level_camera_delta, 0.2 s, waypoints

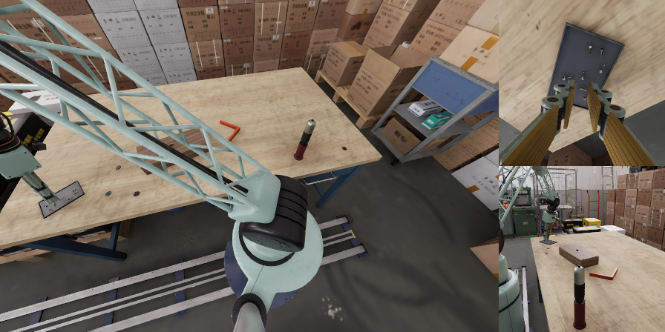R -804 616 280, -16 96 -25, 85 0 -53, 22. Base. Camera 668, 0 82 57, 100 0 0

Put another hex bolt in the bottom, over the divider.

R499517499500502500489 B500500500
